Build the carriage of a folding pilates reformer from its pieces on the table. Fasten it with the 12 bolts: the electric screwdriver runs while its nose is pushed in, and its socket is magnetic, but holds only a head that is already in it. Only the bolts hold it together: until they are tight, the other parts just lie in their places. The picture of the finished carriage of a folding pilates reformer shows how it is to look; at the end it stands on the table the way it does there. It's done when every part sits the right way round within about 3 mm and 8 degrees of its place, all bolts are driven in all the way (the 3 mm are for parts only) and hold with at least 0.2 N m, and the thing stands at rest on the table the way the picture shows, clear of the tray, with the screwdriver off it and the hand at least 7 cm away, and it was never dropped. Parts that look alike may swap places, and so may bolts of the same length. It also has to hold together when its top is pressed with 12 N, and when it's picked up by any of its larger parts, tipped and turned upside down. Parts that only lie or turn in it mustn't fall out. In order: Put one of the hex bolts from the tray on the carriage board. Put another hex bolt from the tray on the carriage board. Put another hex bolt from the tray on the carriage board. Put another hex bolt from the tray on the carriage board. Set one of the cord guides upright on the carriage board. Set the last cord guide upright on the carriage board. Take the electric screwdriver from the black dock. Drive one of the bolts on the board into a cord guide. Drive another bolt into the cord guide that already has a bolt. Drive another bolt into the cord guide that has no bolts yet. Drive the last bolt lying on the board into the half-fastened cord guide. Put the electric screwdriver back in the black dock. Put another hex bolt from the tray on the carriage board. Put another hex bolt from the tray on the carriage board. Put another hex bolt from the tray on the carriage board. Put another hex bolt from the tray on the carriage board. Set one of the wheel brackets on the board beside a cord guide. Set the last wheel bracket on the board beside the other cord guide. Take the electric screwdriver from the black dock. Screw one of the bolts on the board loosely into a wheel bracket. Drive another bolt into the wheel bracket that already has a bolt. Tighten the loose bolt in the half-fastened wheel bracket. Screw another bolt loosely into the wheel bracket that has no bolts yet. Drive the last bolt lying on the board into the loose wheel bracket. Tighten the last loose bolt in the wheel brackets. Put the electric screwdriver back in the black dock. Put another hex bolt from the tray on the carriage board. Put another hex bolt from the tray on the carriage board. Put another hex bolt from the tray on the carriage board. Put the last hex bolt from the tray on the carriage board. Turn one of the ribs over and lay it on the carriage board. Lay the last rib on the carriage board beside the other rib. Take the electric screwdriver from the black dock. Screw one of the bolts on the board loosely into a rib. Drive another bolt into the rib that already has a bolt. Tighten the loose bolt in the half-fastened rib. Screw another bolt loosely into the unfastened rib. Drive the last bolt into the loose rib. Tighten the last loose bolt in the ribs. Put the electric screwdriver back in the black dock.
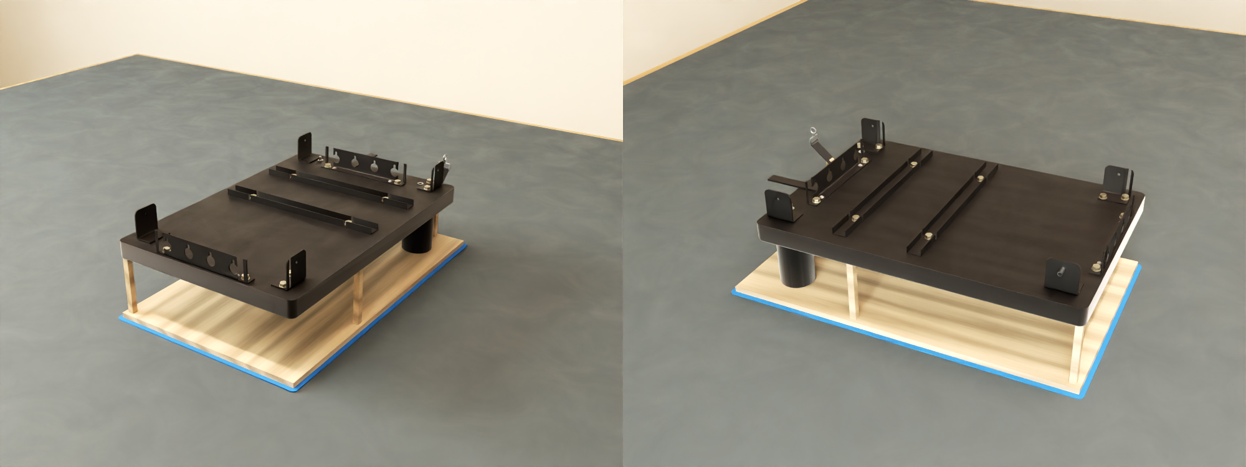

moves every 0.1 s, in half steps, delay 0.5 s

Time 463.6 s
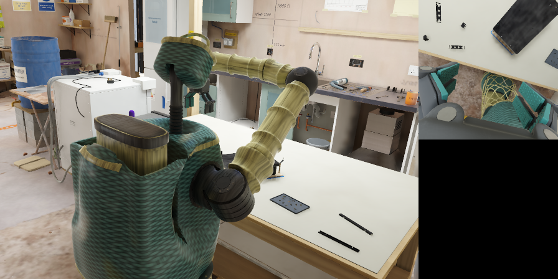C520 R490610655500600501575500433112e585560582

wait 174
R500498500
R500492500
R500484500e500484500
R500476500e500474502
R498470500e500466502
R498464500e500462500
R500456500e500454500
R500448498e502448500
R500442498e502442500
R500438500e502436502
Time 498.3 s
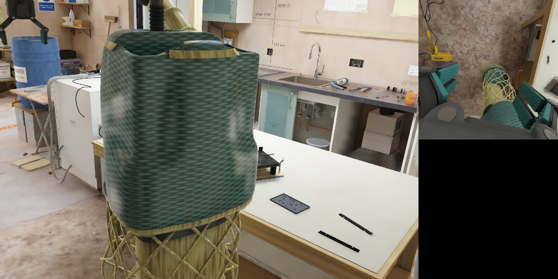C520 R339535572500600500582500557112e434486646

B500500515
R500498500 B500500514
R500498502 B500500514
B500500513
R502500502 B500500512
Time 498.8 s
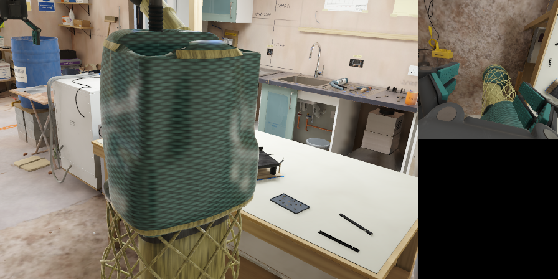C520 R336535565500600500579500561112e427486644

R502500502 B500500512
R500500502 B500500512
R500500502500502500500 B500500511
R500500504 B500500510
R502500504 B500500509
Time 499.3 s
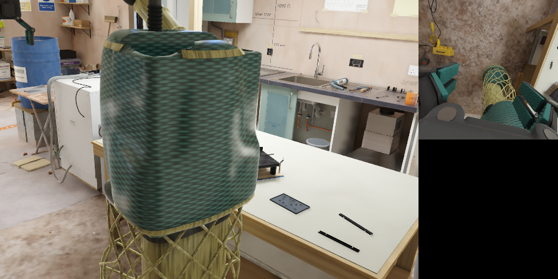C520 R334535558500600500576500565112e420486642

B500500508
R502500502 B500500508
B500500508
R500500502 B500500507
B500500506
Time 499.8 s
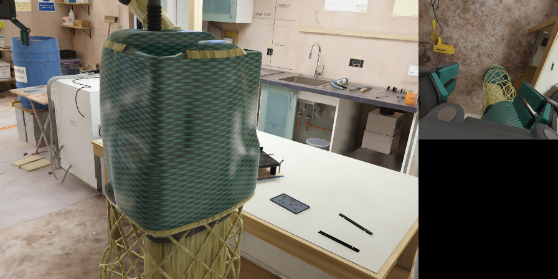C520 R332535554500600500574500568112e416486640

R500498502500502500500 B500500506
R500498502 B500500506
R500500502 B500500505
R502500504 B500500503
R502500504 B500500503
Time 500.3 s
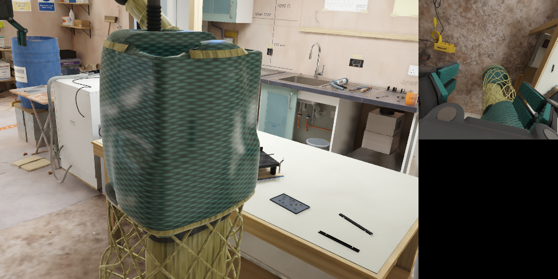C520 R332535551500600500572500570112e413486639

R502500504
B500500502
R500500500500502500500
R500500500
R502500502
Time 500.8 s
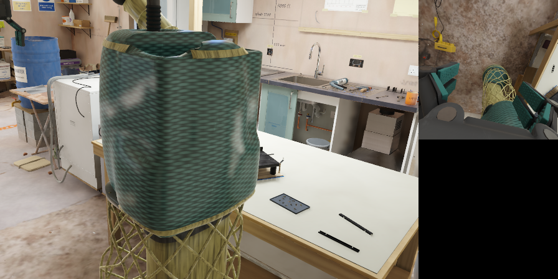C520 R331535549500600500571500570112e411486639

R502500504
B501500500
B503500500
B503500500
B503500500
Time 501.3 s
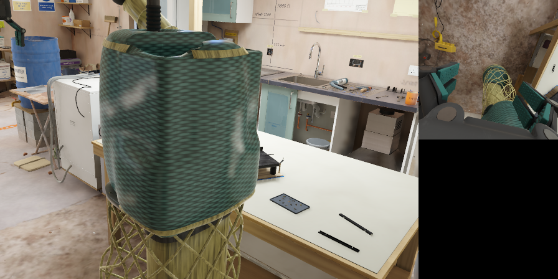C520 R331535549500600500571500570112e411486639

B504500500
B505500500
B505500500
B506500500
B507500500
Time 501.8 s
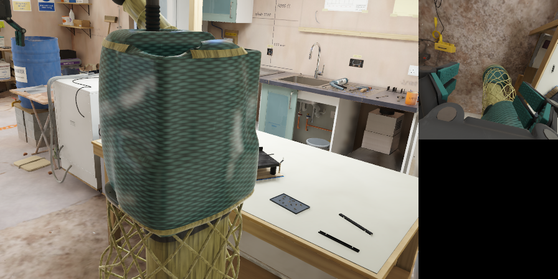C520 R330535550500600500571500570112e410486640

R500498500 B507500500
B507500500
B508500500
B509500500
B509500500
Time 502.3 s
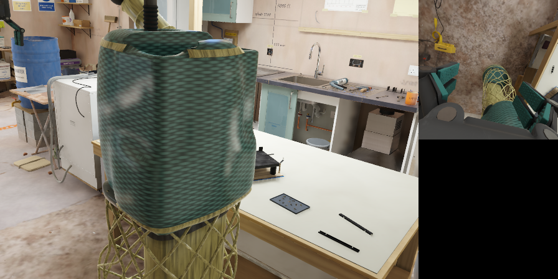C520 R328535553500600500571500570112e408486643

B510500500
B511500500
B511500500
B511500500
B512500500
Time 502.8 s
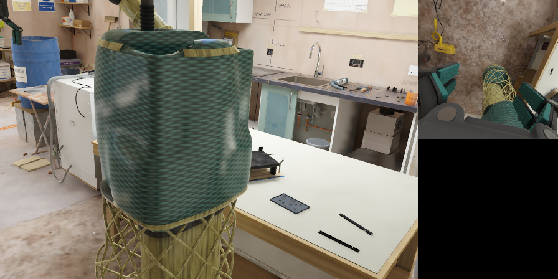C520 R325535556500600500571500570112e405486646

B513500500
B513500499
B513500499
B514500500
B514500500
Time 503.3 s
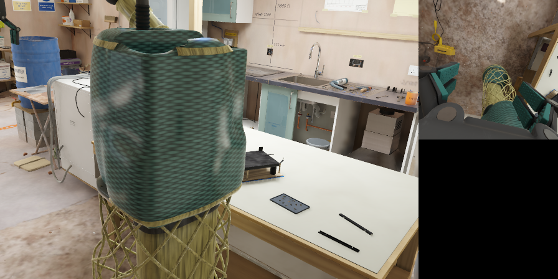C520 R321535560500600500571500570112e401486650

B514500500
B515500500
B515500500
B516500500
B516500500
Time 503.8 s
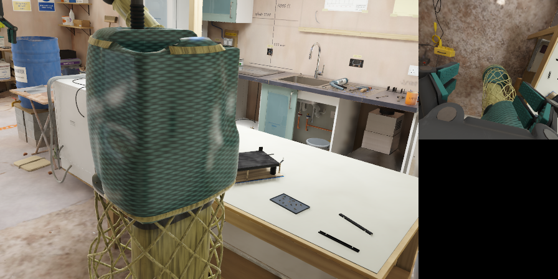C520 R316535566500600500571500570112e396486656

B516500500
B516500500
B516500500
B517500500
B517500500
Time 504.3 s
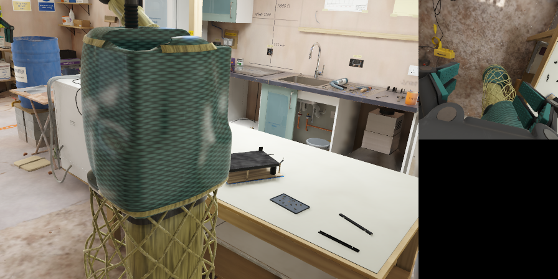C520 R310535572500600500571500570112e390486662

B517500500
B517500500
B517500499
B517500499
B517500500
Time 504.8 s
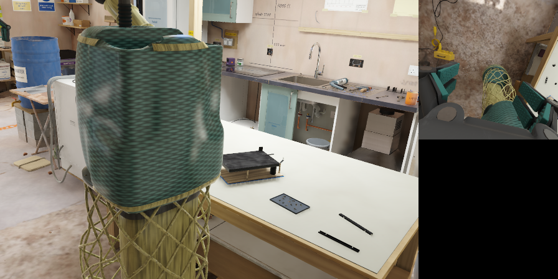C520 R303535579500600500571500570112e383486668

B517500500
B518500500
B518500500
B517500500
B517500500
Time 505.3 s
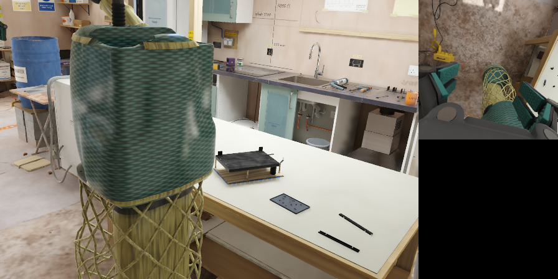C520 R297535586500600500572500570112e377486675

B517500500
B517500500
B517500500
B517500500
B516500500
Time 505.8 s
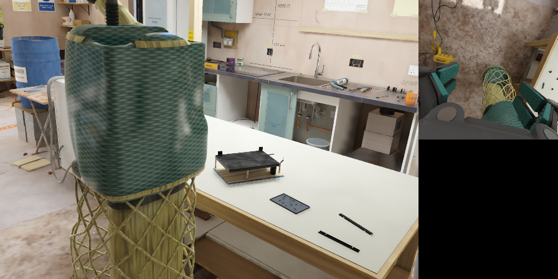C520 R290535592500600500572500570112e370486682

B516500500
B516500500
B516500499
B516500499
B515500500
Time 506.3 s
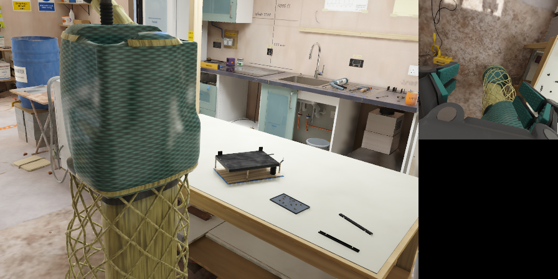C520 R283535599500600500572500570112e364486689

B514500500
B514500500
B514500500
B514500500
B514500500
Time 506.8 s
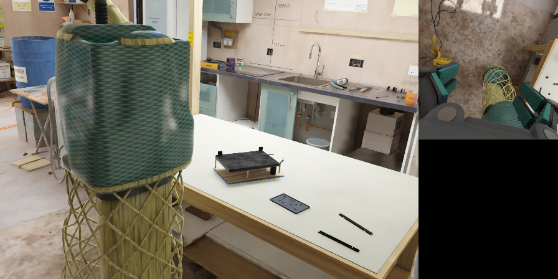C520 R277535606500600500572500570112e358486695

B513500500
B512500500
B512500500
B511500500
B511500500
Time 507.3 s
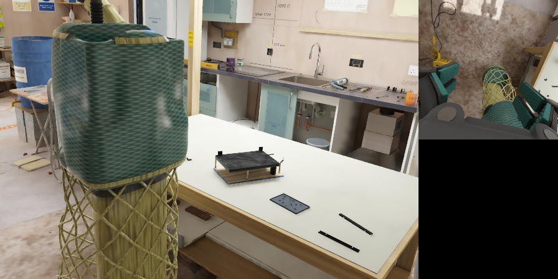C520 R272535611500600500572500570112e352486701

B510500500
B510500500
B509500500
B509500500
B509500500
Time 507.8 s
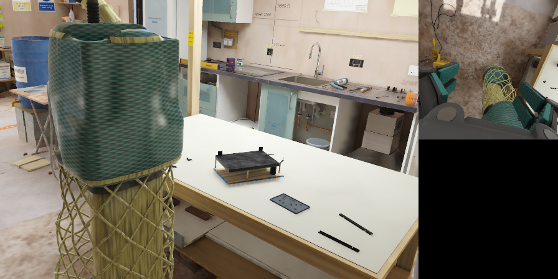C520 R267535616500600500572500570112e348486705

B507500500
B507500500
B507500500
B506500500
B505500500
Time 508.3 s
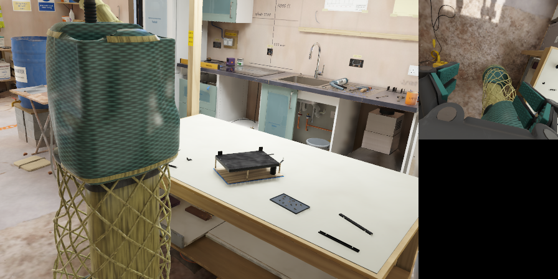C520 R264535619500600500572500570112e344486709

B504500500
B504500500
B503500499
B502500499
B502500500
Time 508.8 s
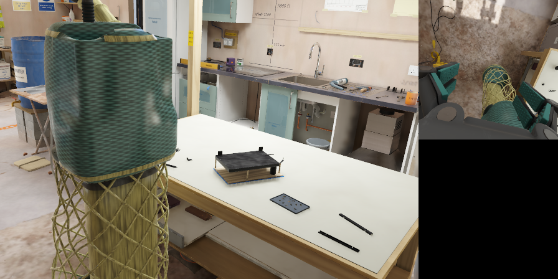C520 R261535622500600500572500570112e342486711

hold
hold
hold
hold
B500500499
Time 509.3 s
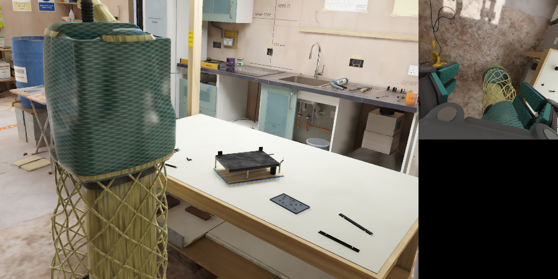C520 R260535623500600500572500570112e341486713

R500500502 B500500498
B500500497
R502500502 B500500497
R502500502 B500500496
R500500502500502500500 B500500496
R500500502 B500500496
R500500502 B500500495
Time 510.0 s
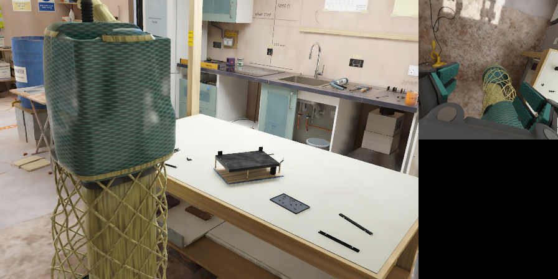C520 R260535624500600500572500569112e341486713

R502500502 B500500494
R502500502 B500500493
R502500502 B500500493
R500500502 B500500493
R500500502 B500500492
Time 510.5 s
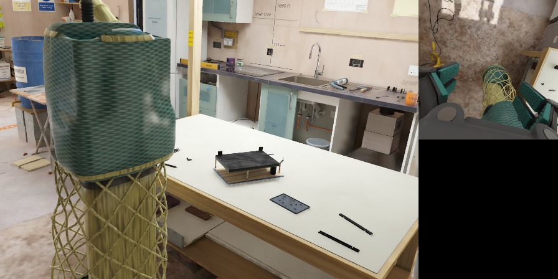C520 R261535627500600500574500568112e344486714

B500500492
R502498502500502500500 B500500491
B500500490
R502500502 B500500490
R500500502 B500500490
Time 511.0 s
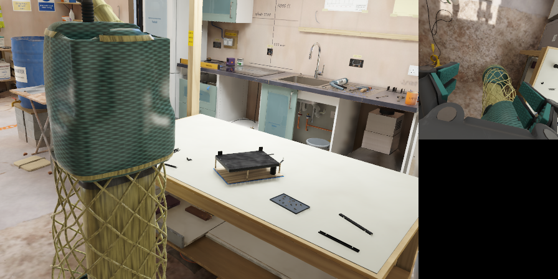C520 R262535631500600500575500566112e348486716

R500500502 B500500489
R500500502 B500500488
R502500502 B500500488
R502500502 B500500488
R500500502 B500500487
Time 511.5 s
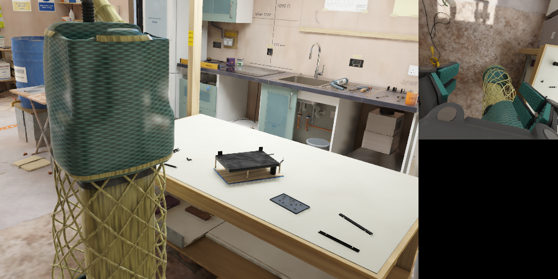C520 R264535636500600500578500562112e353486718

R500500502500502500500 B500500486
R502500502 B500500486
R502498502 B500500485
B500500485
R500500502 B500500485
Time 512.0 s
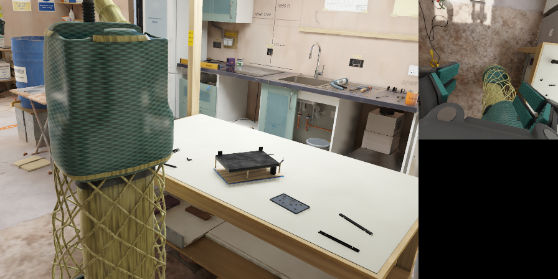C520 R267535643500600500581500559112e359486721

B500500484
B500500483
R502500502 B500500483
B500500483
B500500483
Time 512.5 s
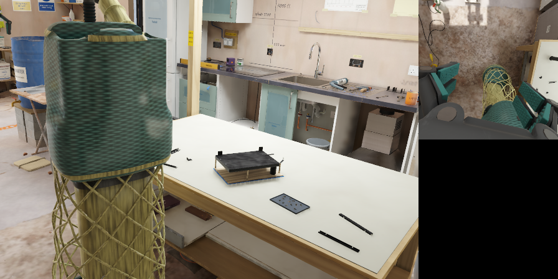C520 R270535650500600500585500553112e367486723

R500500500 B500500482
B500500481
R502498502500502500500 B500500481
B500500481
B500500481
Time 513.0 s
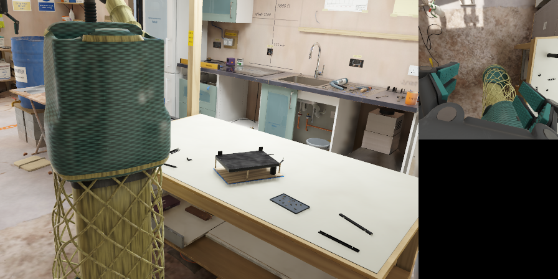C520 R274535659500600500588500548112e376486725

R500500500 B500500480
B500500480
R502500502 B500500480
B500500479
B500500478
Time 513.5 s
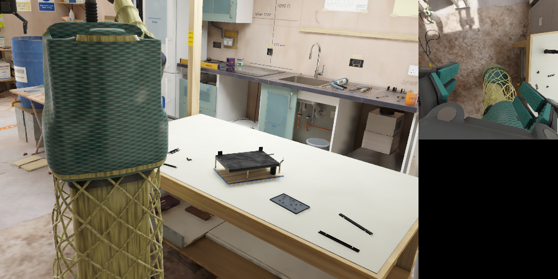C520 R280535668500600500592500540112e386486726

R502500500 B500500478
B500500479
R500500500 B500500478
B500500477
R500500500 B500500477
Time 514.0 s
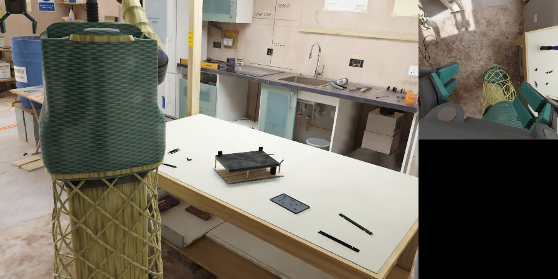C520 R287535677500600500594500533112e398486726

B500500478
B500500477
R500500500 B500500476
R502500502500502500500 B500500477
B500500476
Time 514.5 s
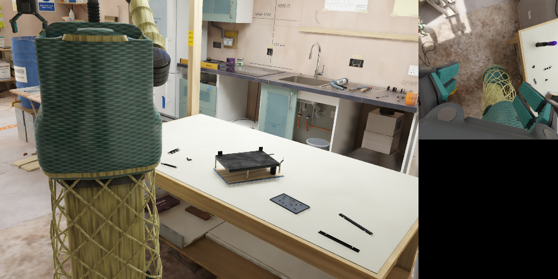C520 R295535687500600500597500525112e410486726

B500500476
B500500476
B500500476
B500500476
B500500475
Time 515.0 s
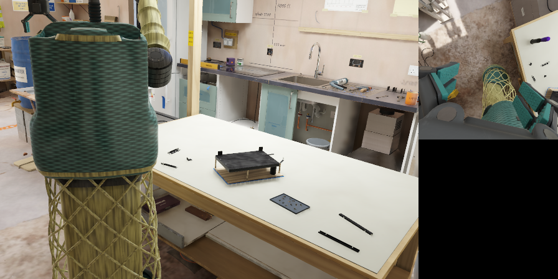C520 R304535696500600500599500515112e422486724

B500500475
B500500476
B500500475
R500500500 B500500475
R502500500 B500500475
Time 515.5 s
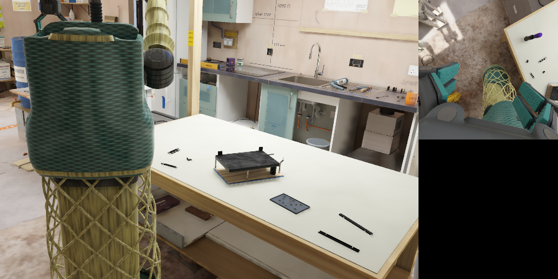C520 R314535704500600500600500506112e435486721

B500500475
B500500475
B500500475
R500498500 B500500475
B500500475
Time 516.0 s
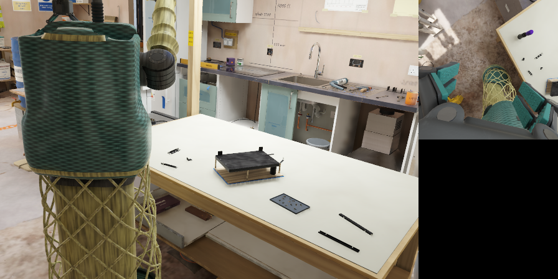C520 R325535711500600500600500496112e447486717

B500500475
B500500475
B500500474
R500500500 B500500474
R500500500 B500500475
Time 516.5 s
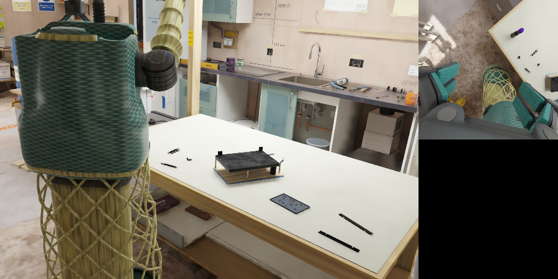C520 R338535717500600500599500486112e459486711

B500500475
B500500475
R498500498 B500500476
B500500476
B500500475
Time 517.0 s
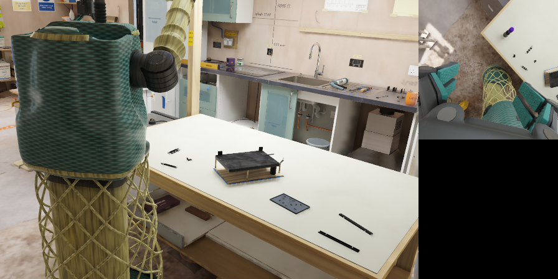C520 R351535722500600500597500477112e471486704

B500500475
B500500476
B500500476
R498500500 B500500476
B500500476
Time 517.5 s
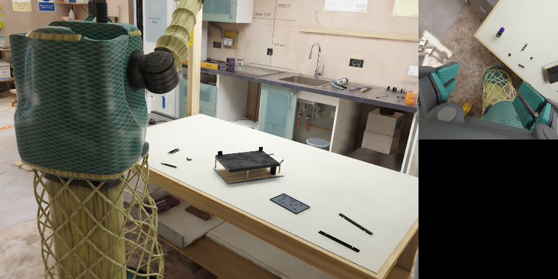C520 R363535726500600500595500467112e481486697

B500500476
B500500477
R498500500 B500500477
B500500477
B500500477
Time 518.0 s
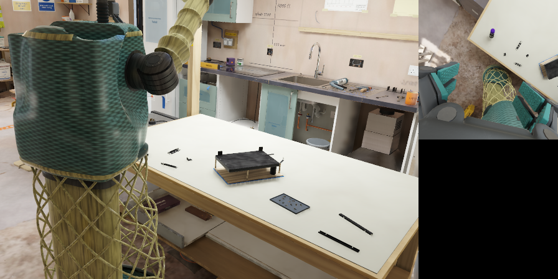C520 R376535729500600500591500459112e490486688

B500500477
B500500478
R498500498 B500500478
R496500500 B500500478
B500500479
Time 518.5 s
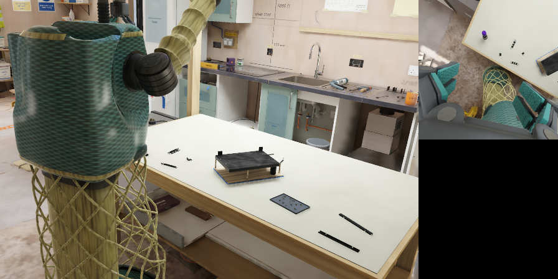C520 R388535730500600500587500451112e499486679

R498498500500498500500 B500500479
B500500479
B500500479
B500500480
R498500500 B500500480
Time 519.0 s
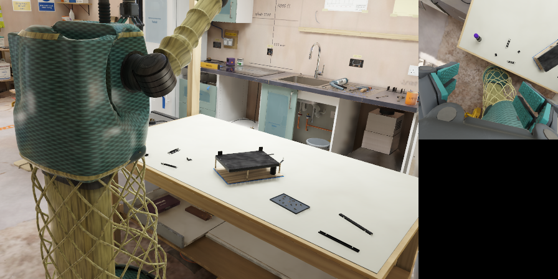C520 R400535730500600500582500443112e505486671

R496500500 B500500481
B500500481
R498500500 B500500481
B500500482
R498500500 B500500482
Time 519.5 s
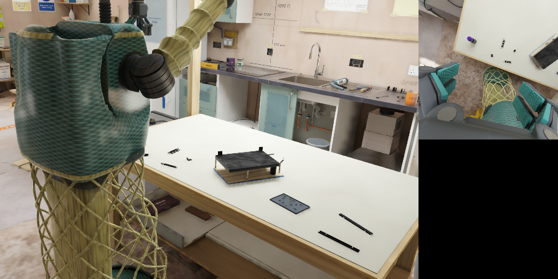C520 R410535729500600500578500438112e511486662

R496500500 B500500483
B500500483
R498500500 B500500483
B500500484
R498500500500498500500 B500500485
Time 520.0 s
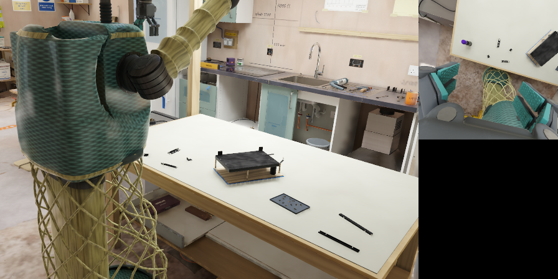C520 R420535728500600500574500432112e516486653

B500500485
R496500500 B500500485
B500500485
B500500486
R498500500 B500500487
